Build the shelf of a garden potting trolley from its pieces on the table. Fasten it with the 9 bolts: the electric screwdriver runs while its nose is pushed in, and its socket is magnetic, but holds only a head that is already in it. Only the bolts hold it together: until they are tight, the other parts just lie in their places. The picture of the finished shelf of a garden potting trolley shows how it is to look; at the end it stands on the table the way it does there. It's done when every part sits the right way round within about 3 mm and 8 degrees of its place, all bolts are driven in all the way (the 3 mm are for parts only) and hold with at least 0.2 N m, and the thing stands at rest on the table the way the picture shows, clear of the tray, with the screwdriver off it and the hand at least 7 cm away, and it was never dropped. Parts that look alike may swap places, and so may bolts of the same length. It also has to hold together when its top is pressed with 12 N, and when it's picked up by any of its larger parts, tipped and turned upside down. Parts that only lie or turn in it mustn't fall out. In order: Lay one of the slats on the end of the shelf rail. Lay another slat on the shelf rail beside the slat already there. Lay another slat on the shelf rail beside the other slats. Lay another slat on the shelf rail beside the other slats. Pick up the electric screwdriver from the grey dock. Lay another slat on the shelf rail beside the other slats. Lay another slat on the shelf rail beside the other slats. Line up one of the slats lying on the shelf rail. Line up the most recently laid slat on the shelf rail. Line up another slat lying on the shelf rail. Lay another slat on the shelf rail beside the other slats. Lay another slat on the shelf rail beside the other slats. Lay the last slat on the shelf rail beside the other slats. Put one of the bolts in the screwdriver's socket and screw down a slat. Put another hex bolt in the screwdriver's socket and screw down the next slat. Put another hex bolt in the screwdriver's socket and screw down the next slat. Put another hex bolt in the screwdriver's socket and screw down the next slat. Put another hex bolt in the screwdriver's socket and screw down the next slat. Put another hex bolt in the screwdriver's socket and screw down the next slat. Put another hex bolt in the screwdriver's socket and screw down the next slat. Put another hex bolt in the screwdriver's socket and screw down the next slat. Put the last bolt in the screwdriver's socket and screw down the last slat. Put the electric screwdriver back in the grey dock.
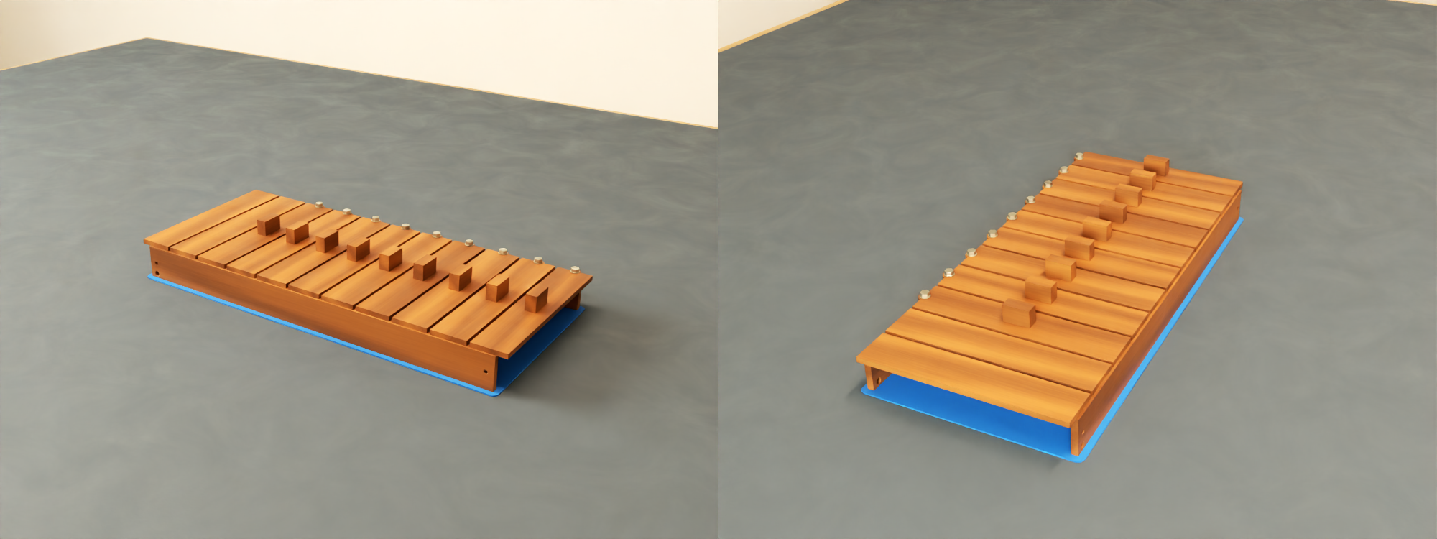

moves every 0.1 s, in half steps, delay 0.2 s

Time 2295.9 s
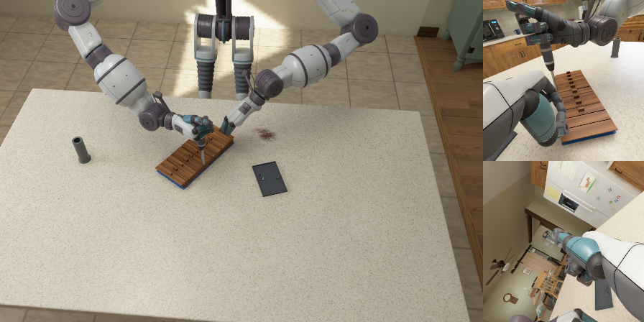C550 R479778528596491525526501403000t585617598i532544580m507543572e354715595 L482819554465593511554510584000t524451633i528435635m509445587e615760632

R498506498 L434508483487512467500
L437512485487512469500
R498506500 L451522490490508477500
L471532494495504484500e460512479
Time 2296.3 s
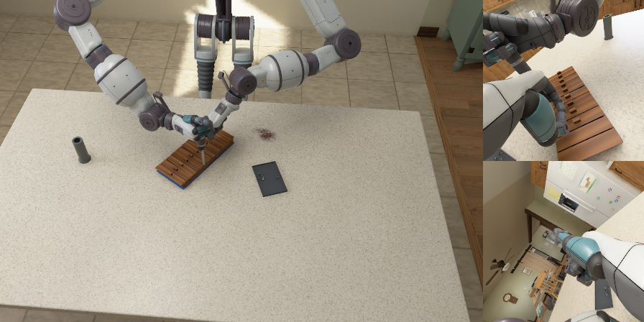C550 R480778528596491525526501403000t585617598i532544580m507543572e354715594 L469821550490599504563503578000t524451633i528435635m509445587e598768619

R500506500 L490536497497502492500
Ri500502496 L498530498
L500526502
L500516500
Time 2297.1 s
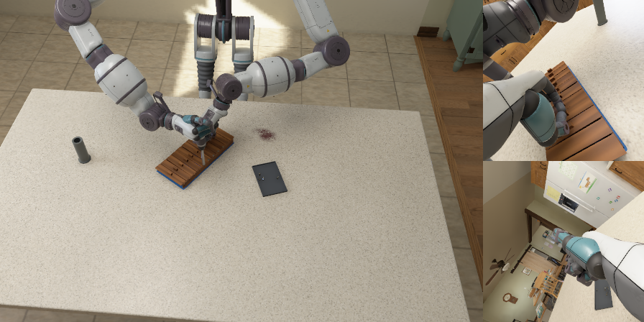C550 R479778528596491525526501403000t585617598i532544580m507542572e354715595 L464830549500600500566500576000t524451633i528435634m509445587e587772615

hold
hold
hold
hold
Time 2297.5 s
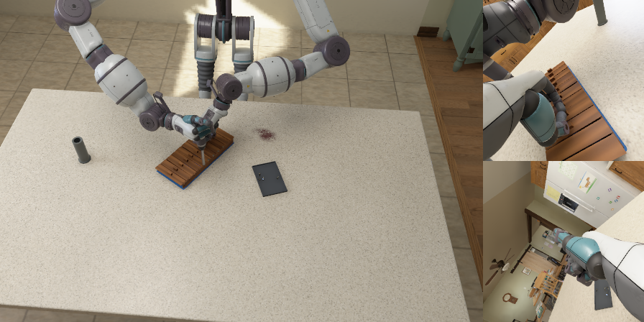C550 R480779528596492525526501403000t585617598i532544580m507542572e354715594 L464830549500600500565500576000t524451633i528435634m509445587e587772615

hold
hold
hold
hold
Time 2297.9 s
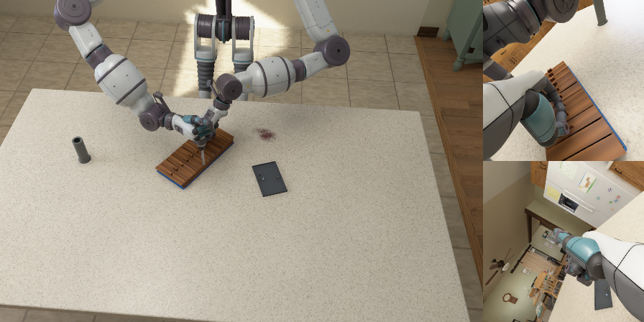C550 R480778528596492525526501403000t585617598i532544580m507542572e354715595 L464830549500600500565500576000t524451633i528435634m509445587e587772615

hold
hold
hold
hold
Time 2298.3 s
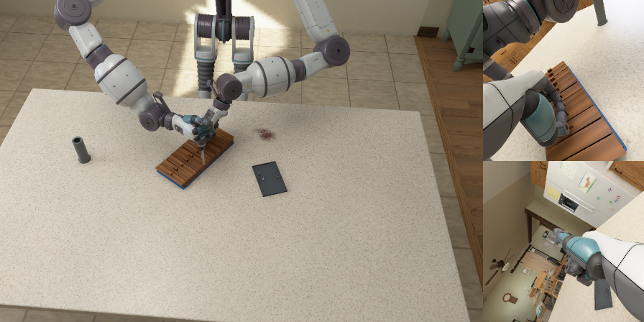C550 R480778528596492525526501403000t585617598i532544580m507542572e354715595 L464830549500600500565500576000t524451633i528435634m509445587e587772615

hold
hold
hold
hold
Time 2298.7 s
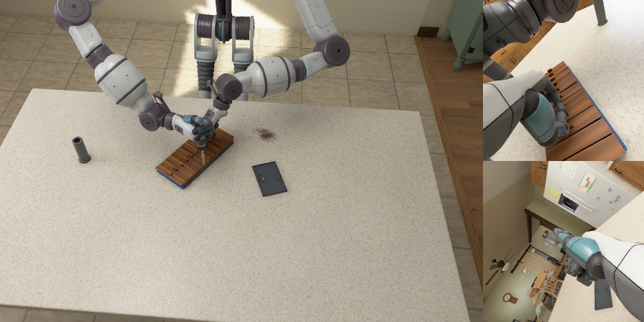C550 R480778528596492525526501403000t585617598i532544580m507542572e354715595 L464830549500600500565500576000t524451633i528435634m509445587e587772615

hold
hold
hold
hold
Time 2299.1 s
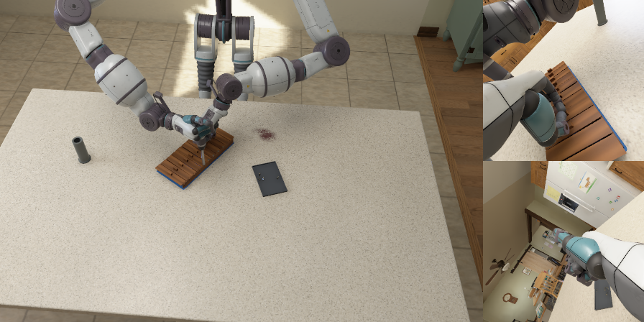C550 R480778528596491525526501403000t585617598i532544580m507542572e354715595 L464830549500600500566500576000t524451633i528435634m509445587e587772615

hold
hold
hold
hold
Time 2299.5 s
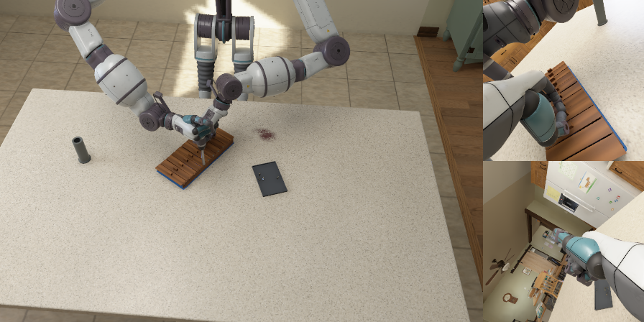C550 R480778528596491525526501403000t585617598i532544580m507542572e354715595 L464830549500600500566500576000t524451633i528435634m509445587e587772615

hold
hold
hold
hold
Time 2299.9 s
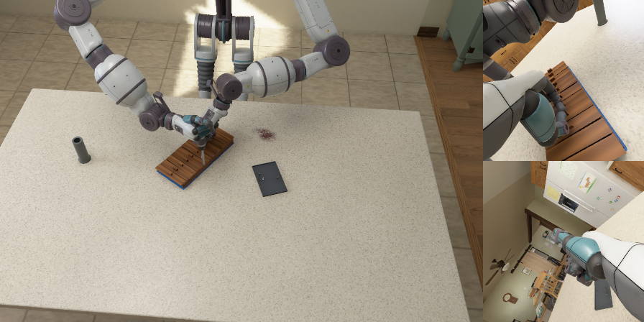C550 R480778528596491525526501403000t585617598i532544580m507542572e354715595 L464830549500600500566500576000t524451633i528435634m509445587e587772615

hold
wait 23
R500500500
R500494500500500498500
R498488498500500500500
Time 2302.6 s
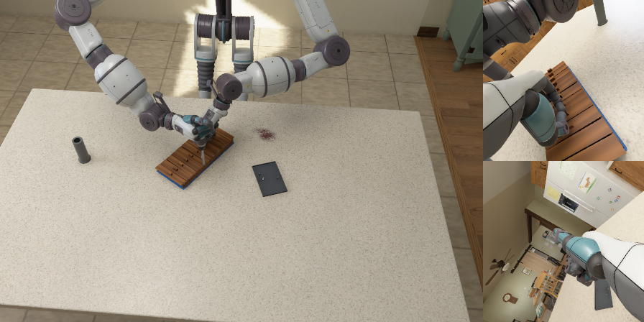C550 R480778528596491525526501403000t585617598i532544580m507542572e354715595 L464830549500600500566500576000t524451633i528435634m509445587e587772615

R498480498
R500460498 L500502500
R500450502 L500494500
R496436498 L504474500500502500500t501499500i500499501m500500501
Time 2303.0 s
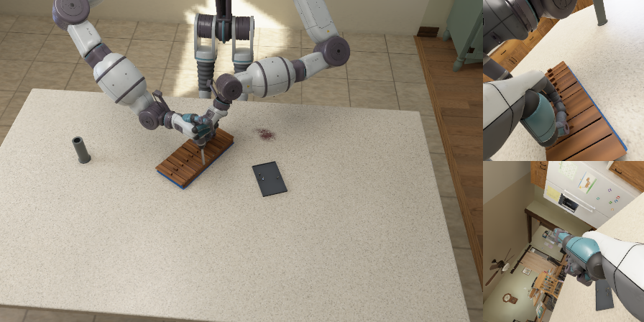C550 R479776528596491525525501403000t585617598i532544580m507543572e353713595 L464830549500600500566500576000t524451633i528435634m509445587e587772615

R492426495500500502500e477446508 L508454497500506500500t500503500i499496500m500500503
R487414493 L519462488500518500500t500505500i499492500m500501504
R481406490500502502500 L536488479500530500500t500506500m500501504
R481404488500504504500e470436521 L544502474502536500500m500500503
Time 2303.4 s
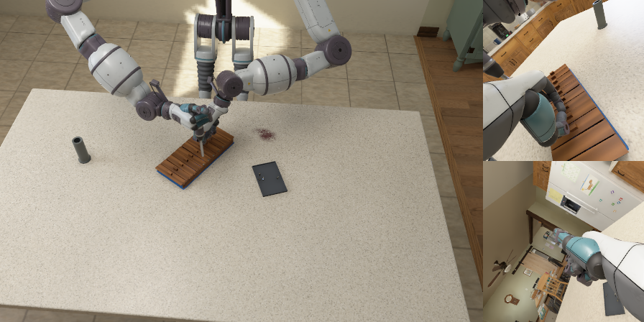C550 R479762528596491525525501403000t585617598i532544580m507543572e349705597 L464824549500600500567500574000t524452633i528433635m509446588e589770613

R481402488 L546506474502538500500
R483402487500502502500 L546504472502538502500i500499500
R483406487e480442520 L548506474502538502500
R483408487500502502500 L548502472502538500500
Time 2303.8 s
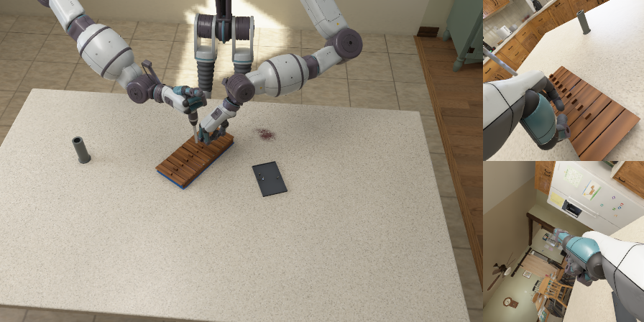C550 R475741525597492523523502403000t585617598i532544580m507543572e342692601 L473822543501600499583500555001t524457633i527427635m509446592e597759608

R483414487500502502500e484444519 L548502472502538500500
R485434491500502502500 L546504474502538502500
R490448495500502500500e491466513 L546504474502538502500
R492462495 L546502470502536500500
